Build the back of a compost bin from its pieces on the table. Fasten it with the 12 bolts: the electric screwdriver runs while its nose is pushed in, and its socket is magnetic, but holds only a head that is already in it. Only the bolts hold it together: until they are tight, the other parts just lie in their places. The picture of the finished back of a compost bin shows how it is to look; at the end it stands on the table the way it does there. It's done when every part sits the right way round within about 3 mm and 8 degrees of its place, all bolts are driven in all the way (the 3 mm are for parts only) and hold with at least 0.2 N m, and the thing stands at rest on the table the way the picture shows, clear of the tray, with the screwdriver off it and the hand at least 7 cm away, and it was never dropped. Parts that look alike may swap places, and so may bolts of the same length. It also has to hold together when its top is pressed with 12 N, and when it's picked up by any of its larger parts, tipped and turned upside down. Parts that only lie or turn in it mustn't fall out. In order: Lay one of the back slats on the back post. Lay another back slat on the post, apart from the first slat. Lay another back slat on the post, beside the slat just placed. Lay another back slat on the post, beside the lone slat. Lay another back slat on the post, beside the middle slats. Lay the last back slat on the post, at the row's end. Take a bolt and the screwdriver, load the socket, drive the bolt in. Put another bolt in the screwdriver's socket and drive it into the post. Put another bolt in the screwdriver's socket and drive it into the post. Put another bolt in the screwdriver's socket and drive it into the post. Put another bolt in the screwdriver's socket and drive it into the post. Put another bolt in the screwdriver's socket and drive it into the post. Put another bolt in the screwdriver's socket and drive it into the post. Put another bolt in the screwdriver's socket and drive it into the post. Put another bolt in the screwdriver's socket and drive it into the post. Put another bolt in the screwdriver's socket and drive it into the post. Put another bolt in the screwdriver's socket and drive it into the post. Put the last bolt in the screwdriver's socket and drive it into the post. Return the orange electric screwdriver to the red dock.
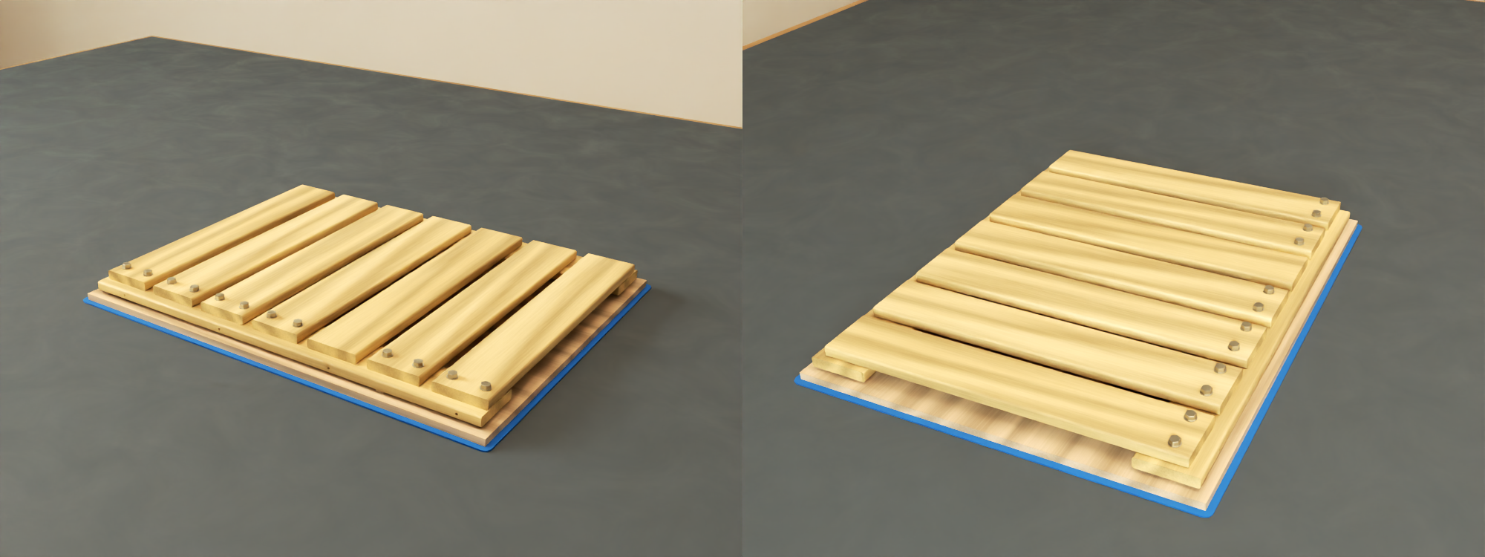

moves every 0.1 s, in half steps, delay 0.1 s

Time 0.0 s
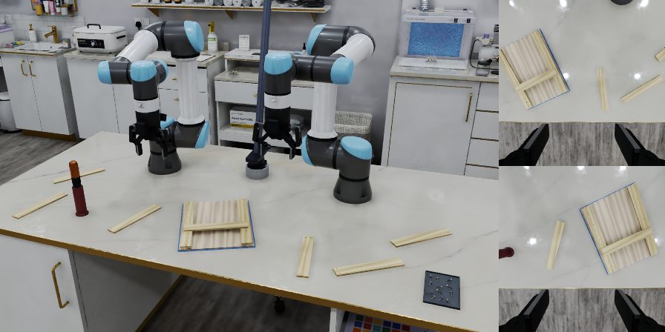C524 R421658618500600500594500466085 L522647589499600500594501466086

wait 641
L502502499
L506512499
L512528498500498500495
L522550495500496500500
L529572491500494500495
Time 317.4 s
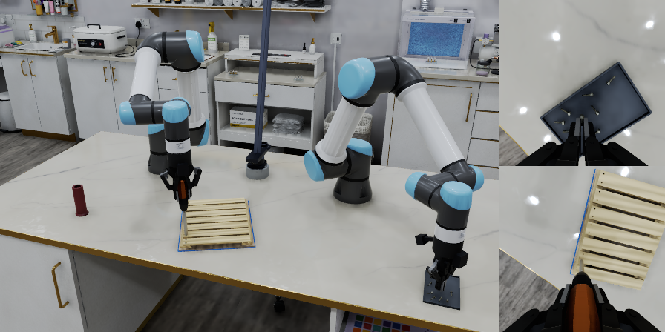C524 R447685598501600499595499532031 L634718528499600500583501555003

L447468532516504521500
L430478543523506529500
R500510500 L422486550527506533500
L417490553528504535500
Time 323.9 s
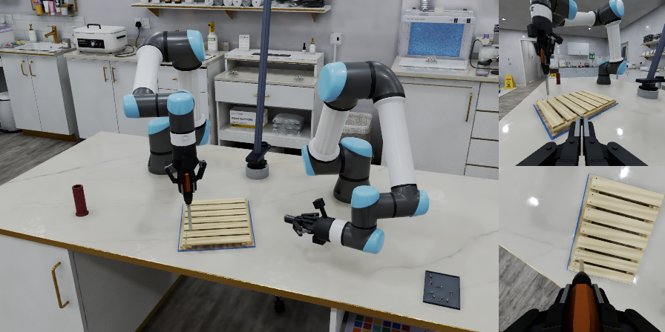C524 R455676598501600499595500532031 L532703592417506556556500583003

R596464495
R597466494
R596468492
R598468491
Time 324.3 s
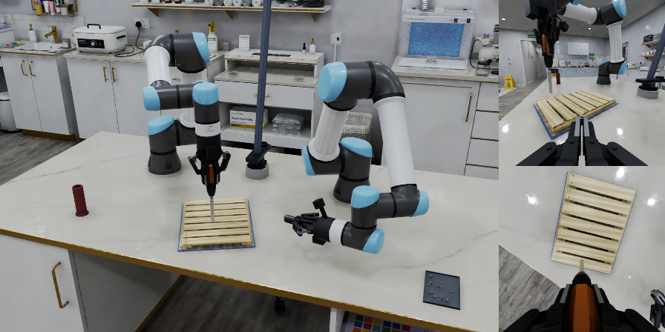C524 R475669597501600499595500532031 L532703592417506556556500583003

R599464489
R599464489
R598466491
R598470491
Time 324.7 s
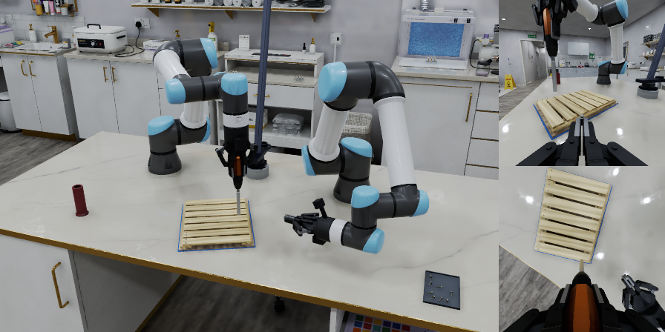C524 R497662595501600499595500532031 L532703592417506556556500583003

R597470490
R593478490
R589486492
R574496493
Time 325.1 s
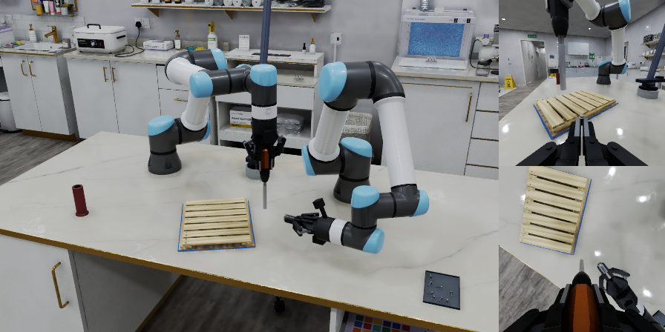C524 R518656593501600499595500532031 L532703592417506556556500583003

R557502496
R537506497
R521508500
R506504499
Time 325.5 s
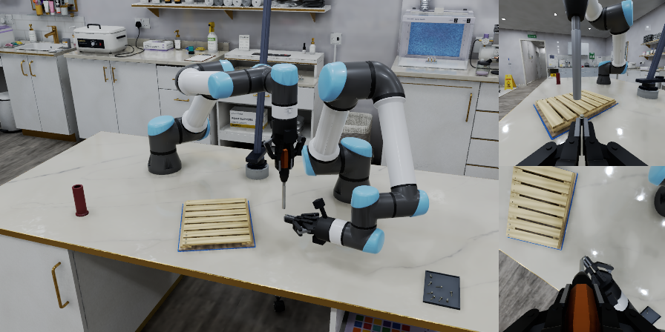C524 R529657593501600499595500532031 L532703592417506556556500583003

hold
R500498500
hold
hold
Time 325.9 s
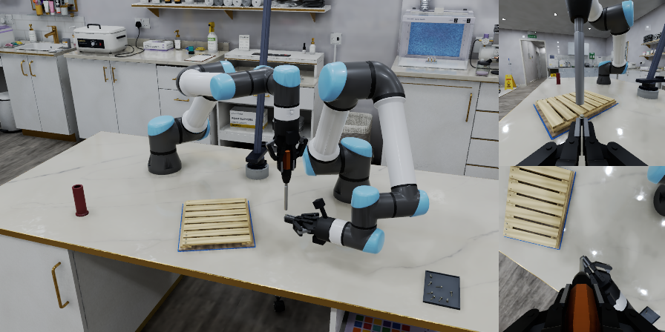C524 R530657593501600499595499532031 L532703592417506556556500583003

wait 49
R500500500
R501504502
R500510504
R498514505
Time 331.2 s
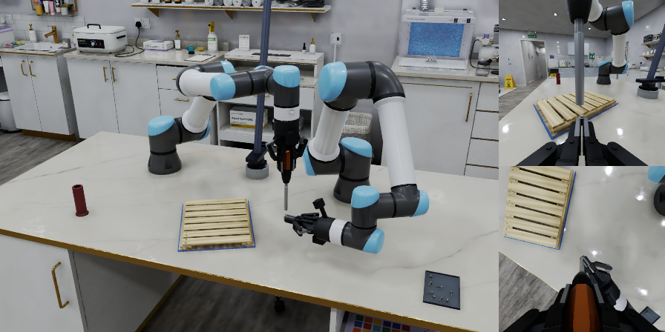C524 R530658593501600499595499532031 L532703592417506556556500583003

R497516504
R499514503
R500512500497500499500
R500510500
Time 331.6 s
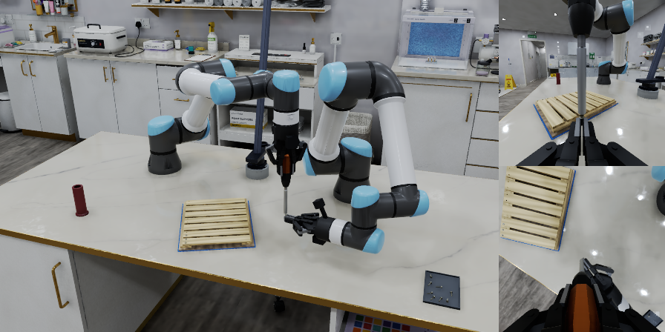C524 R529662594501600499595499532031 L532703592417506556556500583003

R498512501
R500514500
R499512498
R499510498
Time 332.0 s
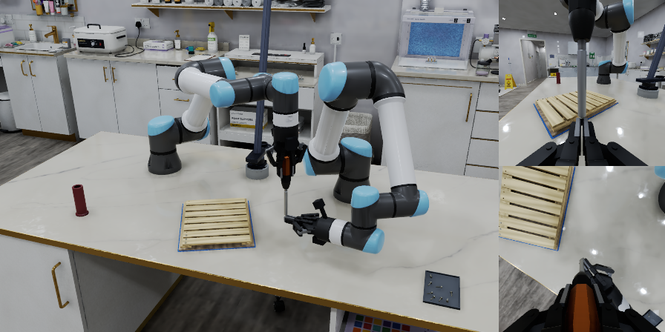C524 R529663594502600498595499532030 L532704592417506556556500583003

hold
R500504500
R500500500
R502500499
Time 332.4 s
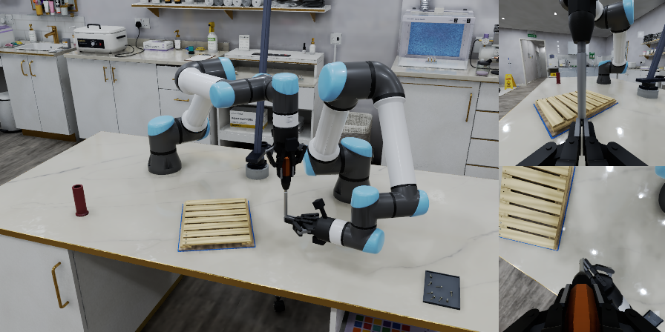C524 R529663594502600498595499532030 L532704592417506556556500583003

R500500500
R500500500
hold
hold
